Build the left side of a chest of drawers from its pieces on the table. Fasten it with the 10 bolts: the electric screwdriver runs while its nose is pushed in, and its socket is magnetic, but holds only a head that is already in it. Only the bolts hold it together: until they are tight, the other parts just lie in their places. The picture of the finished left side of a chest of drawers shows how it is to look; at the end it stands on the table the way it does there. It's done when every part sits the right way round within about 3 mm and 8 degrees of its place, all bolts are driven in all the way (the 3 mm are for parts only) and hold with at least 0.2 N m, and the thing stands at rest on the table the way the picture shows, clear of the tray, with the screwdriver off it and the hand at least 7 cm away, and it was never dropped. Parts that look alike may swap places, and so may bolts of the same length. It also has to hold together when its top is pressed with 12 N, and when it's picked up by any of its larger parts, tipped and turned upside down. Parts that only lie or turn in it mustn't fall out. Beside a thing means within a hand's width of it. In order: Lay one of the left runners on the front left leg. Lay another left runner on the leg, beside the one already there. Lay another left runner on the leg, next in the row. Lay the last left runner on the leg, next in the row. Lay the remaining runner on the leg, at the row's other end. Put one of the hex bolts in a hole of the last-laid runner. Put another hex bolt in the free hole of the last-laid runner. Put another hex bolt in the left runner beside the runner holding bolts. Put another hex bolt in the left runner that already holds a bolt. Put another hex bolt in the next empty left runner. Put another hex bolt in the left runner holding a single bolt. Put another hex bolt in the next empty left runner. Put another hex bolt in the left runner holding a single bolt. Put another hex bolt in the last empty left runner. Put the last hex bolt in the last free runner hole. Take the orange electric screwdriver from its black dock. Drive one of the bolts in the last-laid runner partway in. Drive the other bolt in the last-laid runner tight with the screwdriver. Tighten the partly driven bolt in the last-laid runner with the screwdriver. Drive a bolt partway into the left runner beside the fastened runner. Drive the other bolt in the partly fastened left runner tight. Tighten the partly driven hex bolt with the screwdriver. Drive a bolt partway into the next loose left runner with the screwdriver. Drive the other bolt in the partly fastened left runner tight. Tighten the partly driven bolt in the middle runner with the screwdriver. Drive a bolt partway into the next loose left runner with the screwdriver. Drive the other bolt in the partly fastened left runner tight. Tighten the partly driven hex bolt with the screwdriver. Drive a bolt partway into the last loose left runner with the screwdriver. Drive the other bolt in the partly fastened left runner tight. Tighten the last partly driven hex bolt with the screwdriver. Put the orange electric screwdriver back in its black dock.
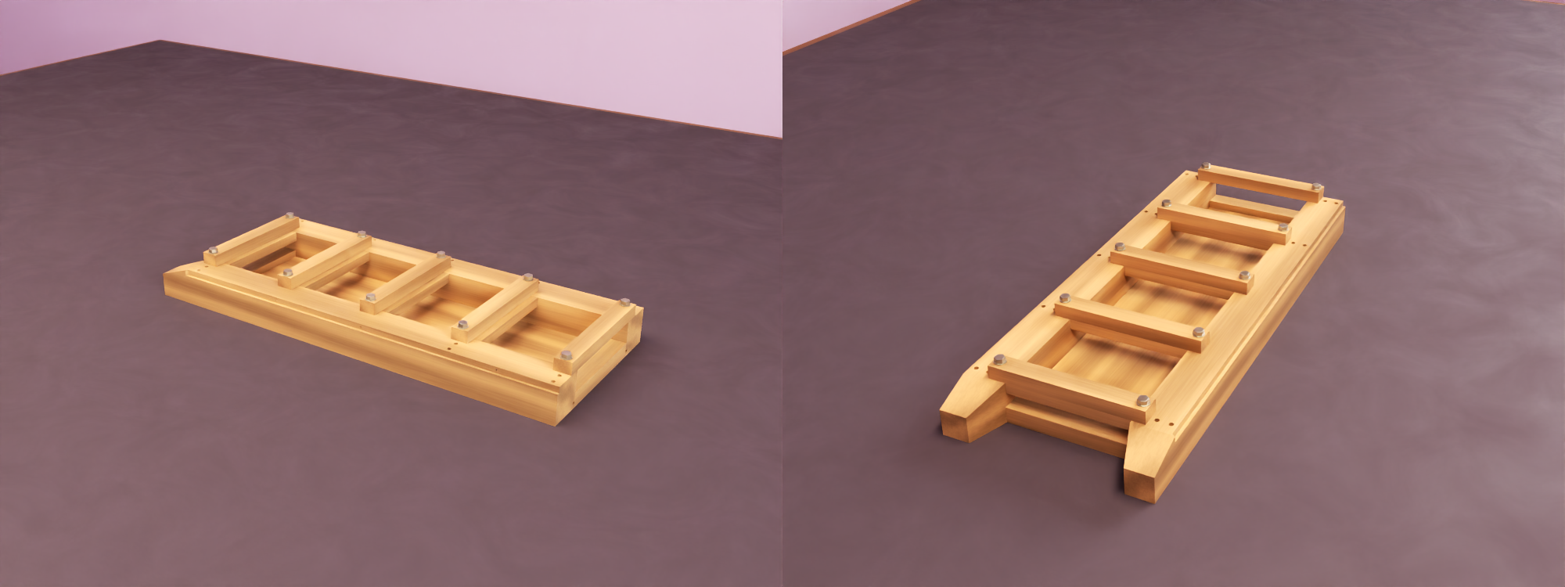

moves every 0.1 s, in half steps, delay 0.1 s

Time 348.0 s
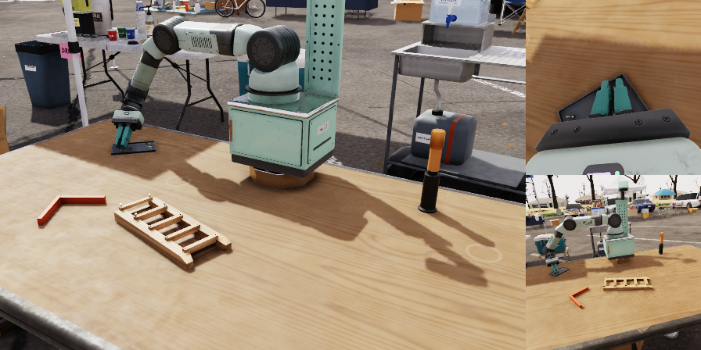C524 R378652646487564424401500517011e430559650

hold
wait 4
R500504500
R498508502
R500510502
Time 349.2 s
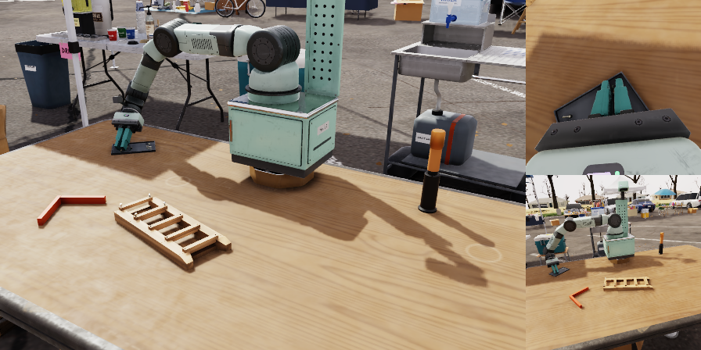C524 R378653647487564424401500517011e430561650

hold
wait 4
R500502500
R500502500500500500489
hold
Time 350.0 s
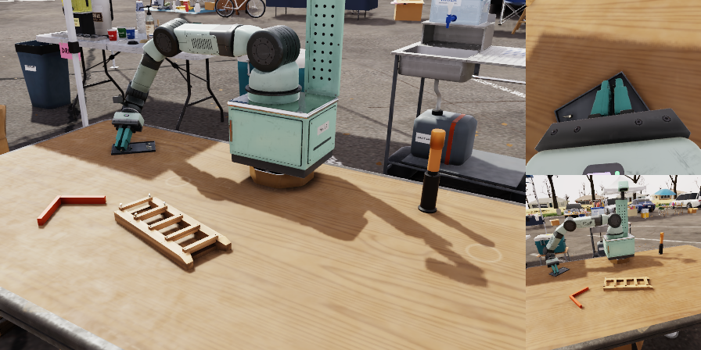C524 R378653647487564424401500517011e430561650

hold
hold
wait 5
Re504500508
hold
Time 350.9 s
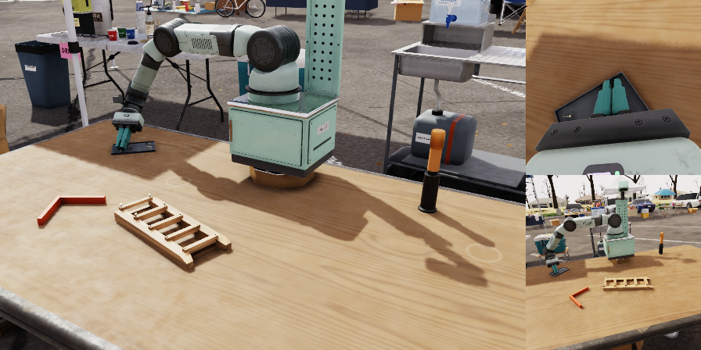C524 R378653647487564424401500517006e430561650

hold
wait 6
R500498500
R502484496
R504464490502498500500
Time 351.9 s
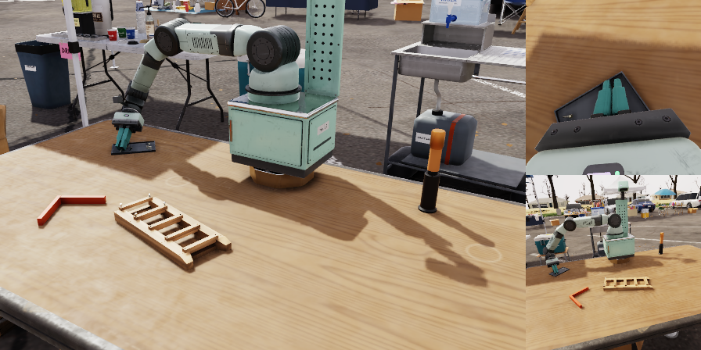C524 R378653647487564424401500517006e431561651

R512454468508496500500
R521452442514492498500
R527454422518490498500
R529458408520488498500
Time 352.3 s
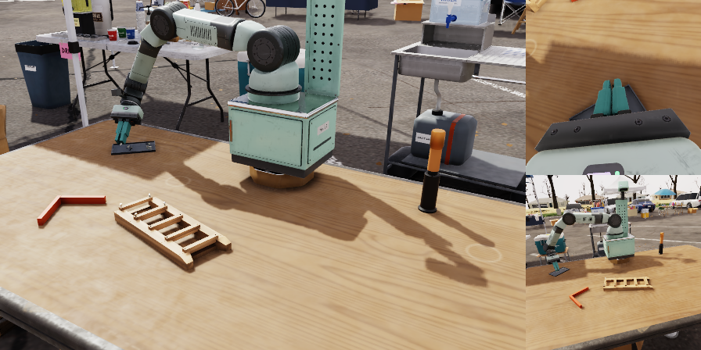C524 R380645640489568428401499515006e429545646

R529470402520486498500
R527478402522486498500
R529482406524488498500
R533482406524488500500
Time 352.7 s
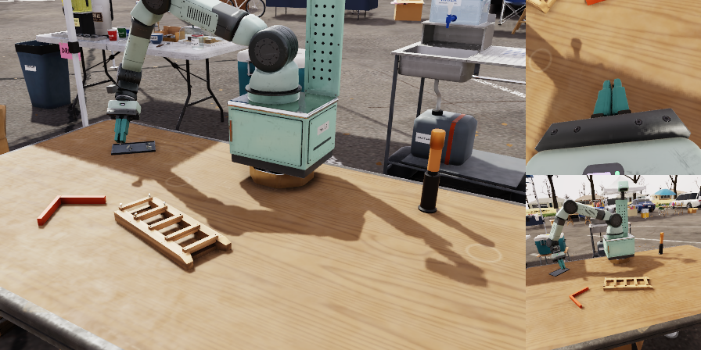C524 R387638620496579438400499505006e428525629

R535482406524486500500
R537484408524486500500
R539490409526486502500
R541496407526486504500
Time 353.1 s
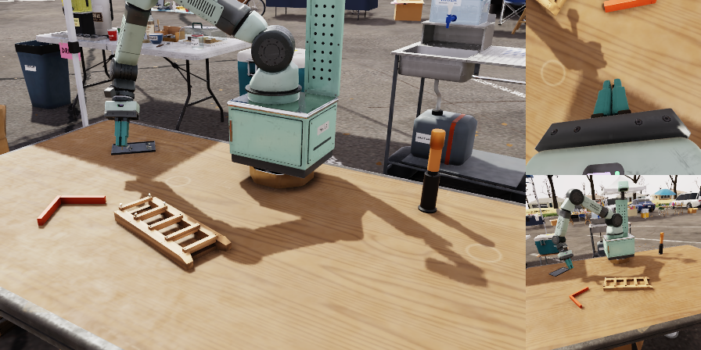C524 R394634599501588453400498495006e432512609

R543500409526486504500
R545500407528486504500
R545500407528486506500
R543500409528486506500
